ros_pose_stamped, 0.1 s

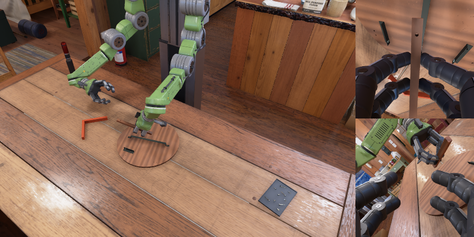R 462 -63 931, 2 100 0, 73 -1 -69, 40, tips 18 -28 146, 18 28 146, -18 28 146, -18 -27 146. L 510 179 870, -9 -52 -85, 89 34 -31, 5, tips 18 11 146, 18 -10 146, -18 -11 146, -18 10 146. Base. Camera 1112 807 1710, -61 -42 -68, -56 83 0
right_pose: {position: {x: 0.4615, y: -0.0631, z: 0.9308}, orientation: {x: -0.650, y: -0.274, z: -0.286, w: 0.648}}
right_gripper: {position: 0.0397}
right_thumb: {thumb_x: 0.0184, thumb_y: -0.0277, thumb_z: 0.1464}
right_index: {index_x: 0.0184, index_y: 0.0280, index_z: 0.1462}
right_middle: {middle_x: -0.0184, middle_y: 0.0278, middle_z: 0.1462}
right_ring: {ring_x: -0.0184, ring_y: -0.0272, ring_z: 0.1460}
left_pose: {position: {x: 0.5101, y: 0.1795, z: 0.8699}, orientation: {x: 0.515, y: 0.812, z: -0.253, w: 0.103}}
left_gripper: {position: 0.0049}
left_thumb: {thumb_x: 0.0182, thumb_y: 0.0110, thumb_z: 0.1457}
left_index: {index_x: 0.0184, index_y: -0.0099, index_z: 0.1464}
left_middle: {middle_x: -0.0184, middle_y: -0.0105, middle_z: 0.1463}
left_ring: {ring_x: -0.0184, ring_y: 0.0104, ring_z: 0.1462}
base: {forward: 0.0000, left: 0.0000, turn_left: 0.000}

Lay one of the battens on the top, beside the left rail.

right_pose: {position: {x: 0.4615, y: -0.0634, z: 0.9307}, orientation: {x: -0.650, y: -0.274, z: -0.286, w: 0.649}}
right_thumb: {thumb_x: 0.0184, thumb_y: -0.0278, thumb_z: 0.1464}
right_index: {index_x: 0.0184, index_y: 0.0284, index_z: 0.1460}
right_middle: {middle_x: -0.0184, middle_y: 0.0279, middle_z: 0.1460}
right_ring: {ring_x: -0.0184, ring_y: -0.0276, ring_z: 0.1459}
left_pose: {position: {x: 0.5366, y: 0.2253, z: 0.8673}, orientation: {x: 0.559, y: 0.819, z: -0.120, w: 0.051}}
left_gripper: {position: 0.0000}
left_thumb: {thumb_x: 0.0182, thumb_y: -0.0048, thumb_z: 0.1377}
left_index: {index_x: 0.0184, index_y: 0.0158, index_z: 0.1321}
left_middle: {middle_x: -0.0184, middle_y: 0.0151, middle_z: 0.1327}
left_ring: {ring_x: -0.0184, ring_y: -0.0145, ring_z: 0.1323}
base: {forward: 0.0000, left: -0.0001, turn_left: 0.000}
